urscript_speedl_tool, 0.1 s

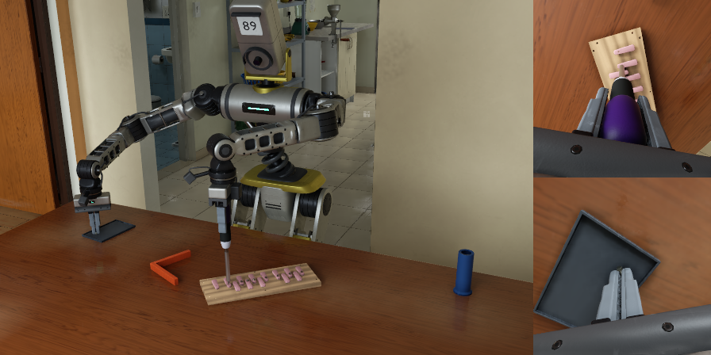R -578 814 1850, 0 100 0, -98 0 -20, 2. L -121 635 1459, 0 100 0, 20 0 98, 34. Base. Camera 829, -1 33 94, 100 2 0

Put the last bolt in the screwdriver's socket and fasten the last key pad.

speedl(in_tool([0.000, 0.000, 0.000, 0.00, 0.00, 0.00]), a=5) # right
rq_move(247) # right
speedl(in_tool([0.000, 0.000, 0.012, 0.00, 0.00, 0.00]), a=5) # left
rq_move(199) # left
set_base([0.000, 0.000, 0.00])
